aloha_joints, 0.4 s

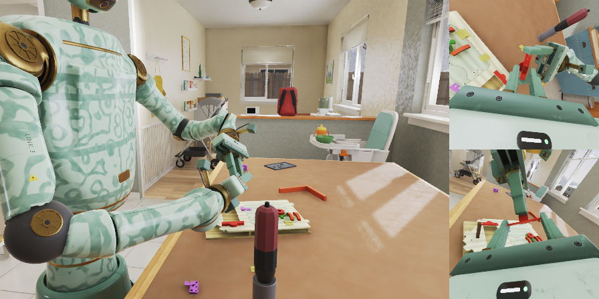R joints 32 26 -57 92 140 -27 50, 453 57 156, 28 96 -1, 76 -22 61, 64. L joints 32 42 -41 117 86 -65 -147, 448 81 171, 28 -74 -61, -59 -64 50, 20. Torso joints 340. Base. Camera 529 -715 410, -14 97 -20, 99 14 0
[0.563, 0.729, -0.711, 2.040, 1.499, -1.131, -2.563, 0.19, 0.559, 0.446, -1.000, 1.606, 2.442, -0.466, 0.873, 0.58, 0.340, 0.000, 0.000, 0.000]

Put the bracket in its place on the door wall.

[0.562, 0.706, -0.721, 2.026, 1.472, -1.124, -2.560, 0.19, 0.558, 0.445, -0.999, 1.606, 2.443, -0.467, 0.872, 0.51, 0.340, 0.000, 0.000, 0.000]
